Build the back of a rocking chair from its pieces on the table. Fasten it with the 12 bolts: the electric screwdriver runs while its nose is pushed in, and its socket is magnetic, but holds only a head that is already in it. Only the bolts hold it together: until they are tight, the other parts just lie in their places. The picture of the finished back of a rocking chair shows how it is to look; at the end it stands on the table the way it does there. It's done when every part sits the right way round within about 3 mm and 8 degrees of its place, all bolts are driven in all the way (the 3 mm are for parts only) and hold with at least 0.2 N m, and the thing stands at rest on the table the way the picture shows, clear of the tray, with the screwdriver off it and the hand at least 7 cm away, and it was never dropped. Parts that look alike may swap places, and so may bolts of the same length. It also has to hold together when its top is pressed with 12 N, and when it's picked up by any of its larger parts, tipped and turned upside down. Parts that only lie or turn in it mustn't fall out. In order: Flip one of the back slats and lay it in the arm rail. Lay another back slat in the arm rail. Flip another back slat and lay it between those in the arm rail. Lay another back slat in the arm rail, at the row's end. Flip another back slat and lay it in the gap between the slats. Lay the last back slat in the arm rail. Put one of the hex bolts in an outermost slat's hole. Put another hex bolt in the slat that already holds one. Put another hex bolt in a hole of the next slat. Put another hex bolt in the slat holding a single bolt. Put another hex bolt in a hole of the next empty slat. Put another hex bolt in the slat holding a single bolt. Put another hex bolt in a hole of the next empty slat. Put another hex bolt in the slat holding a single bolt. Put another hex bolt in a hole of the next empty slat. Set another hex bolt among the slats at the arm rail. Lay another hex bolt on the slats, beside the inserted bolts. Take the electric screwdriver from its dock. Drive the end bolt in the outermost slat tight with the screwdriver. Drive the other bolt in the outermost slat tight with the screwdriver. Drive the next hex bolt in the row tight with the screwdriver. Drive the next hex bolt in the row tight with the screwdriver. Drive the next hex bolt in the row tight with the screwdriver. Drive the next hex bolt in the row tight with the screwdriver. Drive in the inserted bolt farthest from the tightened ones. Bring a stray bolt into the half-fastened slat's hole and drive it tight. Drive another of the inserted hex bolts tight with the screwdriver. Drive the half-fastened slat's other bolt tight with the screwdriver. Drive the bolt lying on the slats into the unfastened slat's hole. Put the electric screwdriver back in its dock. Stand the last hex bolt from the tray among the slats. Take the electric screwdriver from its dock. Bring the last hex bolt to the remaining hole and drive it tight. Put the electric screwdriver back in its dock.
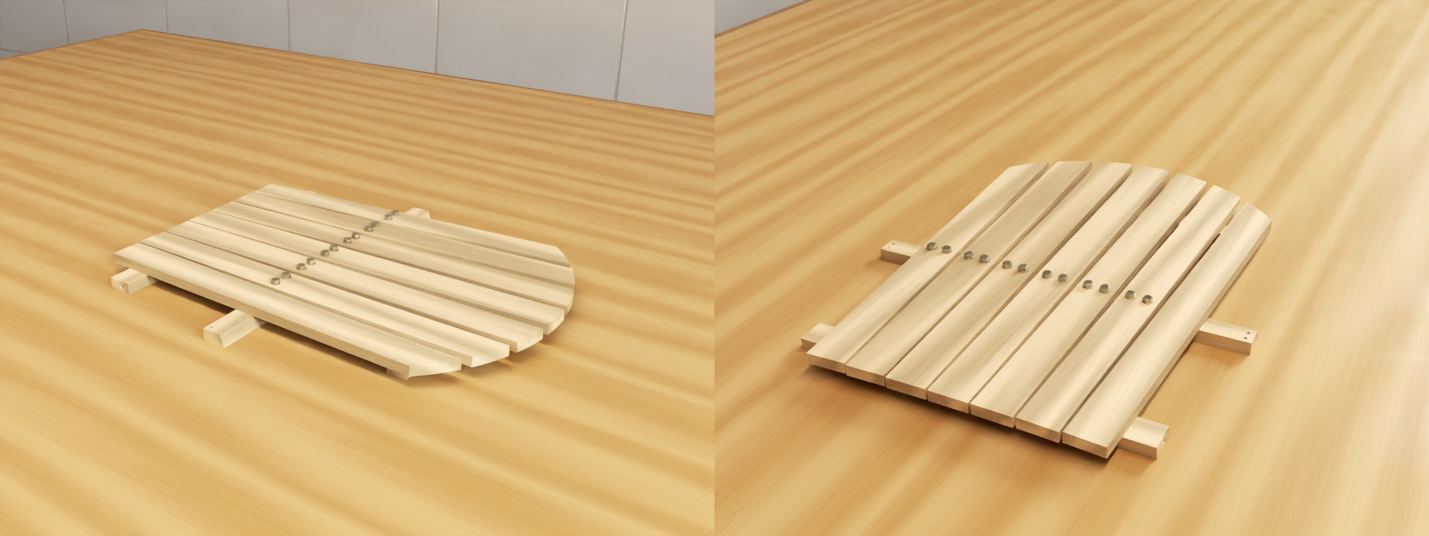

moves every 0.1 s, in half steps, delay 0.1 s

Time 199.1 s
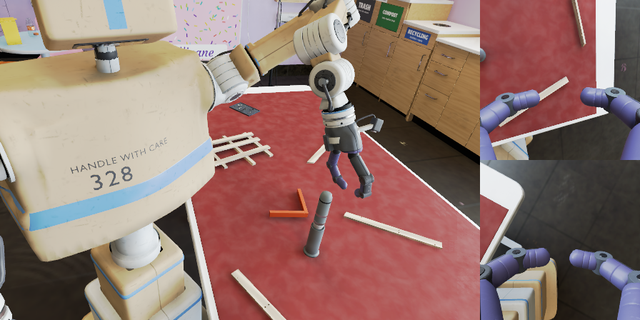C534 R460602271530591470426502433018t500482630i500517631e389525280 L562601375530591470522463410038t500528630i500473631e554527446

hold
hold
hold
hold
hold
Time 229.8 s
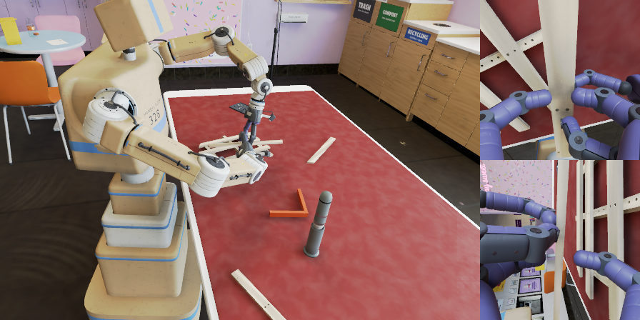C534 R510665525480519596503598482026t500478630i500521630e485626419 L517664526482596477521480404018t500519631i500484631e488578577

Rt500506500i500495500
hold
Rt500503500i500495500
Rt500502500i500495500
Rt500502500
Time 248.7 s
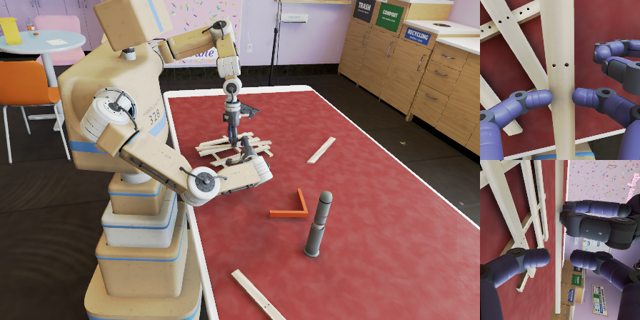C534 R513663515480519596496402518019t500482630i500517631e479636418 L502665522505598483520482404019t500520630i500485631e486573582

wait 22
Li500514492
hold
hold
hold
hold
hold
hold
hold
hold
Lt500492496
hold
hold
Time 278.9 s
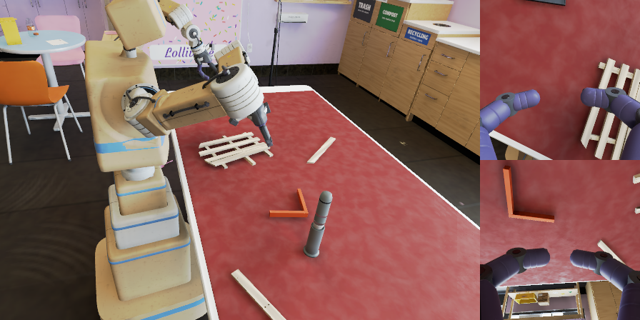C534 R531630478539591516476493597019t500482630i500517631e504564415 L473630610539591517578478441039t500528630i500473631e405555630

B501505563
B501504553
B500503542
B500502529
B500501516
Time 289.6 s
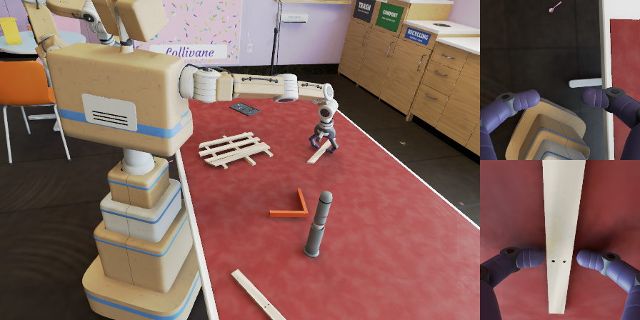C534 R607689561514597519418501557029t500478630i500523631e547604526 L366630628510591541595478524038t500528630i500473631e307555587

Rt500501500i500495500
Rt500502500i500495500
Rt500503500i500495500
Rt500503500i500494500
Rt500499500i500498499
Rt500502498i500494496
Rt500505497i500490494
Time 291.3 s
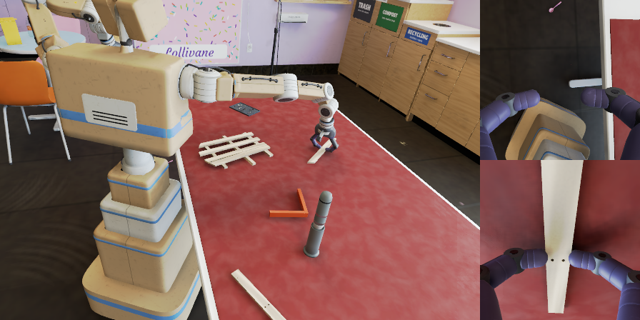C534 R607688561515597519418501557019t500480629i500516630e547603526 L366630628510591541595478524038t500528630i500473631e307555587

R496430501t500505498i500493497
R496432501t500506497i500491496
R494444499
R494466499t500507497i500490496
Rt500508496i500489495
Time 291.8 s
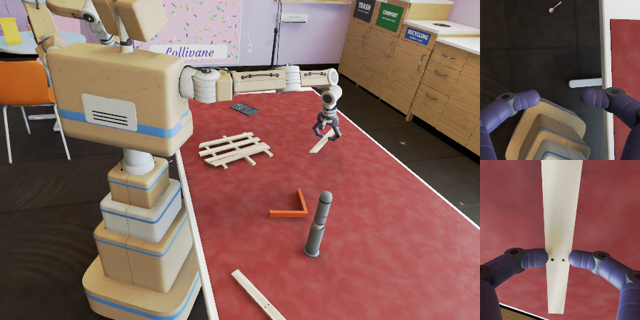C534 R607673562515597519418501557019t500481630i500516631e548595525 L366630628510591541595478524038t500528630i500473631e307555587

Ri500488494
Rt500509495i500486493
hold
R495496497
hold
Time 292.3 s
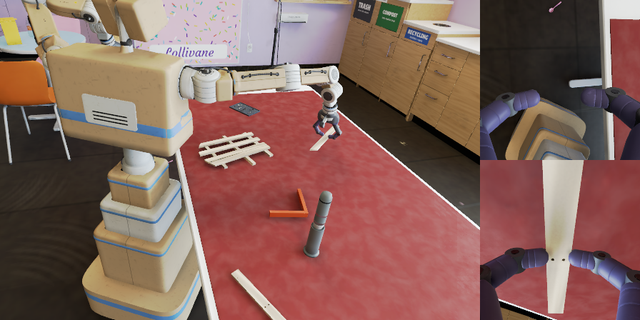C534 R607672562514597519418501557018t500481630i500516631e548594525 L366630628510591541595478524038t500528630i500473631e307555587

hold
hold
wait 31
R496490499
R496466499
R496440499
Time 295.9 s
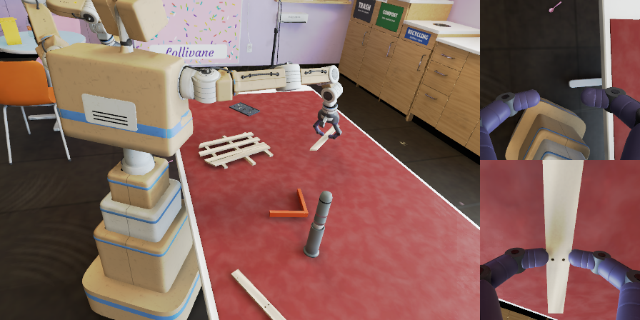C534 R607671562514597519418501557018t500481630i500516631e548594525 L366630628510591541595478524038t500528630i500473631e307555587

R494426499e491466518
R495430495
R495454495t500509496
hold
R496496499
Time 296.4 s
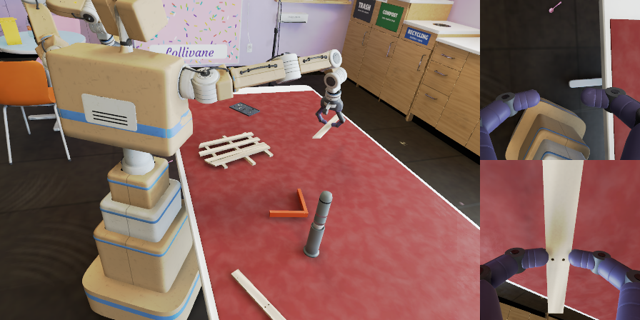C534 R607656561514597519418501557018t500481630i500516631e546587528 L365630628510591541595478524038t500528630i500473631e307555587

Rt500509495
hold
hold
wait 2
B497501498
B486506489
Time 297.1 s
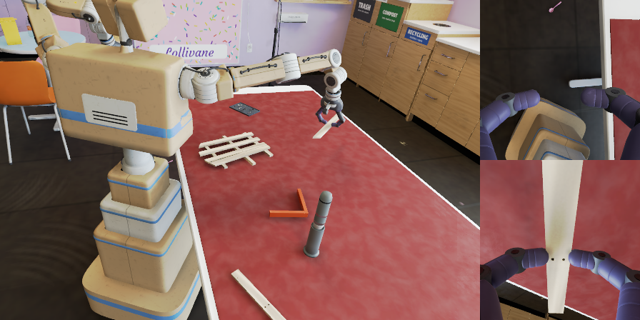C534 R608656562514597519418501557018t500481631i500516631e546587528 L366630628510591541595478524038t500528630i500473631e307555587

B472513478
B462518470
B458520466
B462518470
B472513478
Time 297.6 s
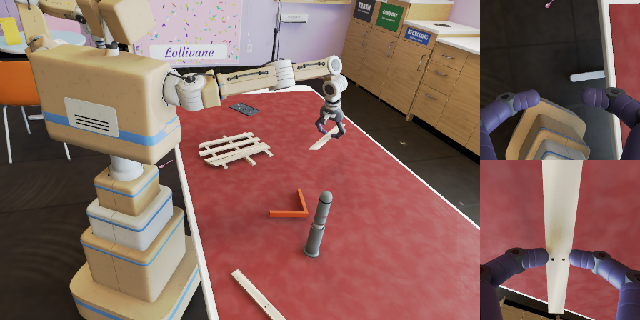C534 R600656532516597518423501564018t500481631i500516631e536586504 L364630618514590540596478516038t500528630i500473631e302555583

B486506488
B488504490
B477508482
R494492490 B463512472
B457514467
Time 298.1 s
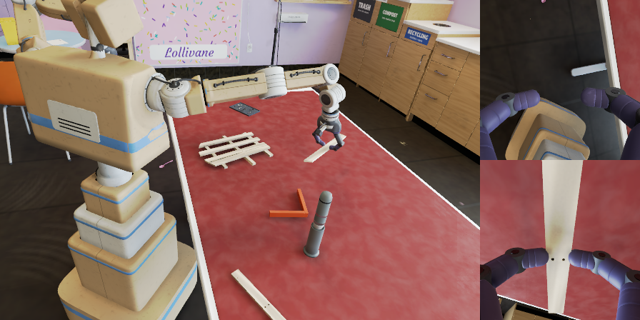C534 R595658515517597516426501568018t500481631i500516631e527587487 L365631615516591538597479511038t500528630i500473631e300555580

B458514468
B467511474
B481506485
hold
hold
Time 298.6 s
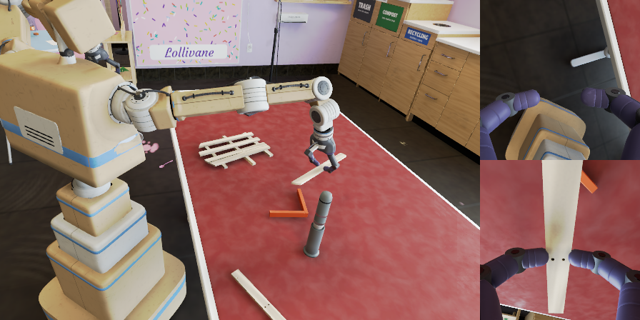C534 R580656476519597516434501575018t500481631i500516631e513587460 L362630600520591537598478501038t500528630i500473631e296555575

hold
hold
hold
hold
hold
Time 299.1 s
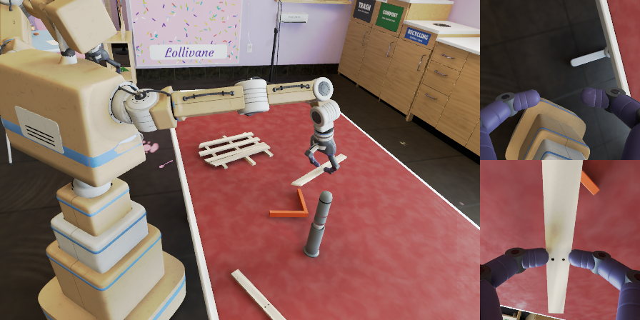C534 R581656476519597515434501575018t500481631i500516631e513587459 L362630600520591537598478500038t500528630i500473631e296555574

hold
hold
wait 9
Ri500487493
hold
R491498502
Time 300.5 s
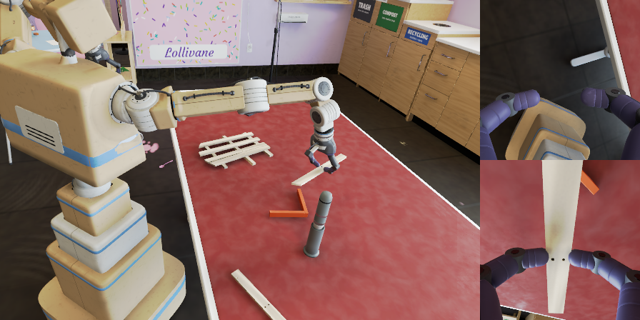C534 R581656476519597515434501575018t500481631i500516631e513587459 L362630600520591537598478501038t500528630i500473631e296555574

R485500509
R475504518500502500500
R464506528
R456506534
R450506541502502500500
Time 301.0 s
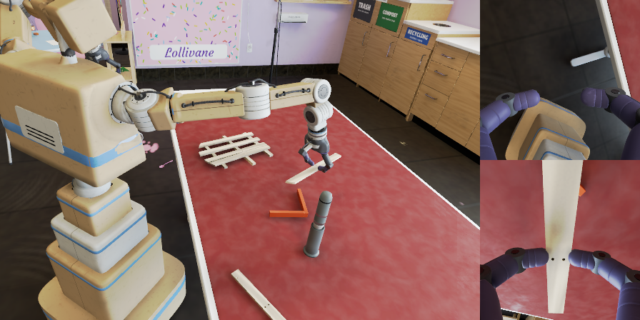C534 R576658481519597515435501576018t500481631i500516631e513586452 L362630600520591537598478501038t500528630i500473631e296555574

R448508543
R446510544501502502500
R446512544
R448512541501502502500e501498504
R448510543501502502500 Le504500501
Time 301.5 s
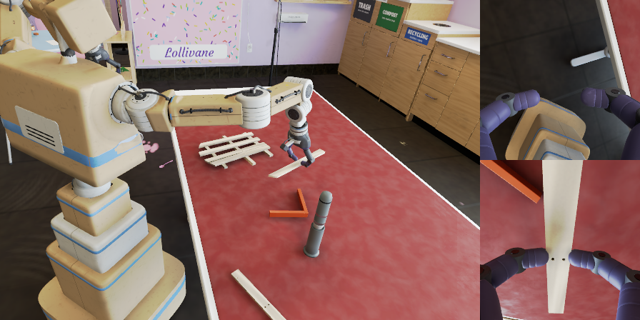C534 R563662493519597515436501577018t500481631i500516631e513588444 L362630600520591537598478501038t500528630i500473631e296555574

R448510543501502502500
R448512543500502502500e501502519
R447510546
R447512544501502502500
R448512543
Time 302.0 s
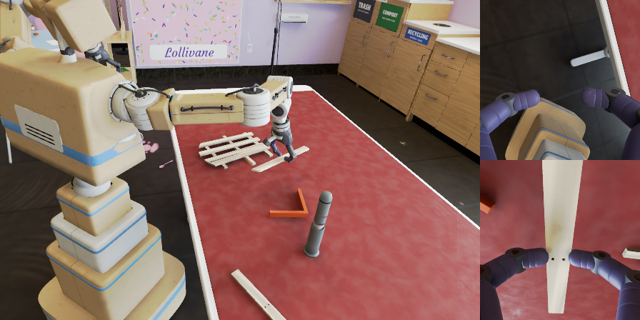C534 R550666505518597514438500579018t500481631i500516631e513588448 L362630600520591537598478501038t500528630i500473631e296554575

R448508543502502500500
R447508544500504500500
R447510544
R449512547501502502500e495496544
R449512547501502502500
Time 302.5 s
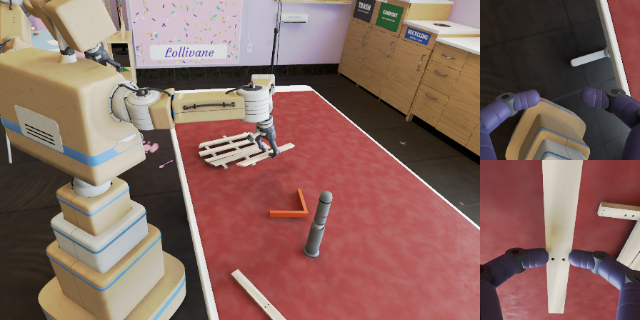C534 R536669517518597514441500580018t500481631i500516631e513589455 L362630600520591537598478501038t500528630i500473631e296554575

R450508543
R452510543502502500500
R452514543
R458518537500502502500t500509494
R462522529500502502500
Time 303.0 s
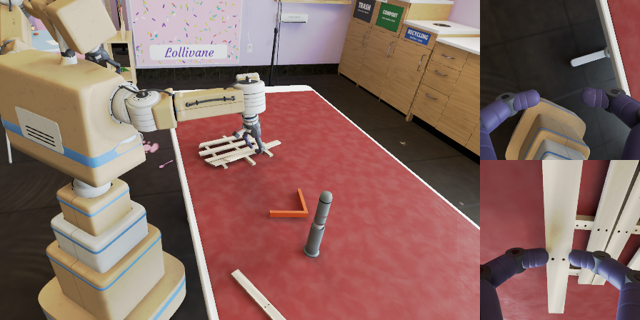C534 R525673528518597514442499581018t500481631i500516631e512590467 L362630600520591537598478501038t500528630i500473631e296555574

R472526520
R483528510
R493526504t500509495
R498518501
R498508500
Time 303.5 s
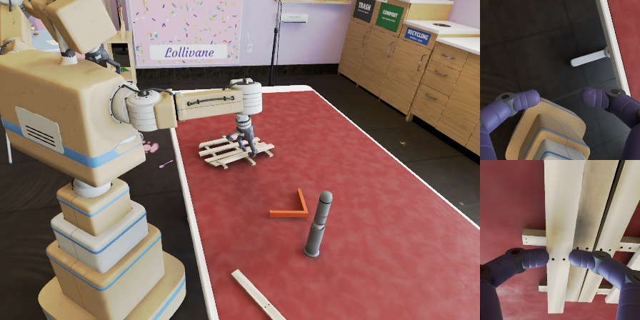C534 R519681533517598514443499582018t500481630i500516632e510594474 L362630600520591537598478501038t500528630i500473631e296555574

hold
R499498498
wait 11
Ri500486492
hold
hold
hold
hold
hold
hold
hold
hold
hold
hold
R499498498
R499502498
R498508500
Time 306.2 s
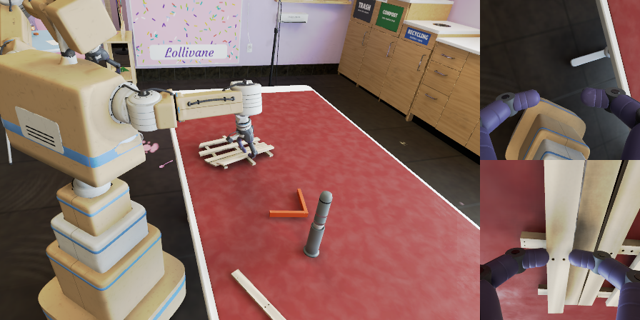C534 R519682533517598514443498582018t500481630i500516632e510595474 L362630600520591537598478501038t500528630i500473631e296555574

R500512500
R500510500
R499504498
Rt500508496
hold
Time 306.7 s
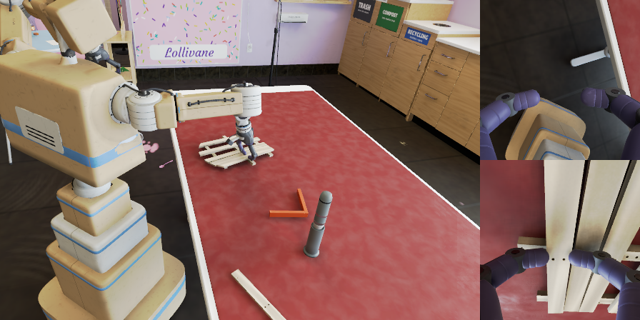C534 R519685533517598514443498582018t500481630i500516632e510596474 L362630600520591537598478501038t500528630i500473631e296555574

hold
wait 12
R500498500
hold
hold
hold
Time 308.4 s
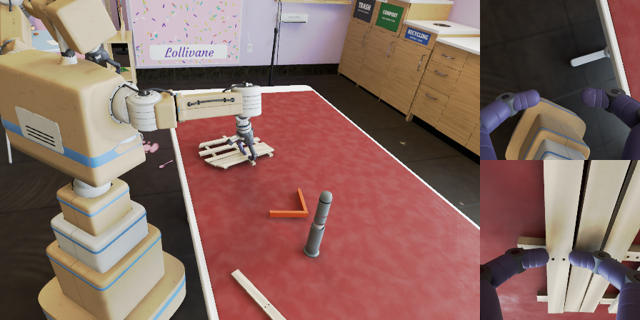C534 R520685533517598514443498582018t500481630i500516632e510596474 L362630600520591537598478501038t500528630i500473631e296555574

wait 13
R498498500
R498500500
hold
hold
hold
hold
hold
hold
Rt500507496i500489494
Rt500503499i500496498
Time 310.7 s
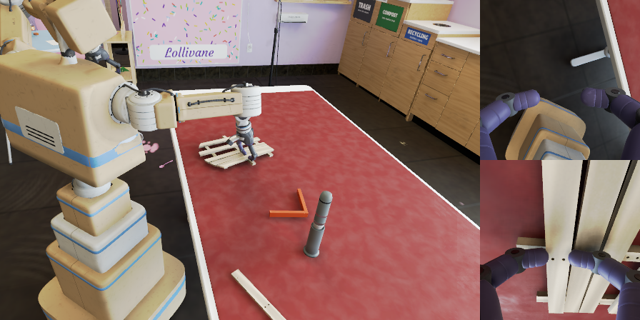C534 R520685534517598514443498582018t500481631i500516631e510596474 L362630600520591537598478501038t500528630i500473631e296555574

Rt500499500i500501500
Rt500497500i500503500
Rt500494500i500506500
Rt500497500
Ri500505501
